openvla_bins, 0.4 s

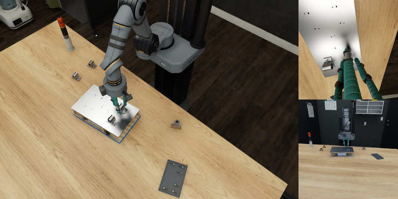R -148 31 1174, 0 57 82, 4 -82 57, 46. Base. Camera 1080, 0 -56 -83

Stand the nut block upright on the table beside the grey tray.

129 109 99 128 128 128 91 128 128 128
